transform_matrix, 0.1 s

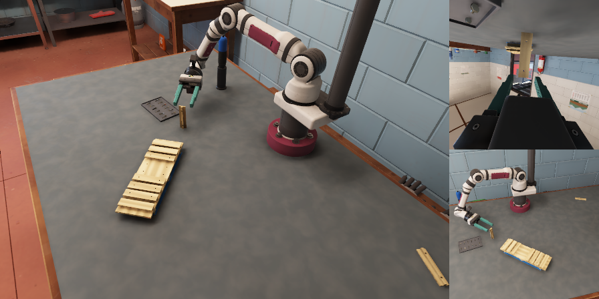R 285 -264 97, 63 76 -16, -77 64 0, 46. Camera 667 580 685, -42 -63 -66, -85 53 4
matrix: -0.103 -0.769 0.631 0.285 -0.118 0.639 0.760 -0.264 -0.988 0.004 -0.157 0.097; gripper: 0.046

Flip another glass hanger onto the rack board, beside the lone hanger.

matrix: -0.013 -0.767 0.641 0.285 -0.015 0.641 0.767 -0.264 -1.000 0.000 -0.020 0.094
